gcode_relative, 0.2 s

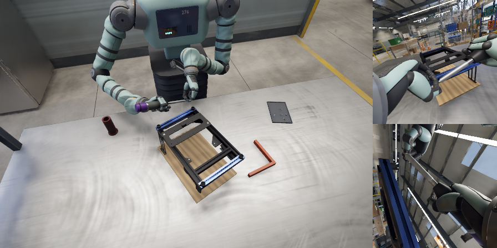R 470 -126 194, 89 45 -12, -12 48 87, 0, tips 31 55 85, 16 28 62, 5 27 61. L 387 -30 157, 35 -46 -82, -91 -38 -18, 0, tips 15 -35 89, 16 -45 92, 6 -37 56. Base. Camera 993 -133 744, -63 10 -77, 20 98 -4

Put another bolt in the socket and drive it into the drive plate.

T1 G91 G1 X0.0 Y1.7 Z3.1 A1.2 B-3.2 C1.2 S0.0
T2 G91 G1 X0.0 Y0.0 Z0.0 A0.0 B0.0 C0.0 S0.5
